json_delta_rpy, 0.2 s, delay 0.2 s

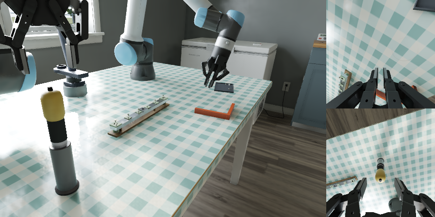R 508 -392 276, 0 1 -100, -26 -97 0, 63. L 511 314 81, -19 -24 -95, 85 45 -29, 11. Camera 843 -585 342, -49 78 -39, 84 54 3

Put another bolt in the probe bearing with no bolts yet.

{"right": {"position": {"x": -0.1, "y": -0.1, "z": 0.0}}, "left": {"position": {"x": 7.9, "y": 45.0, "z": -0.7}, "rotation": {"roll": 4.0, "pitch": -1.2, "yaw": 10.8}}}
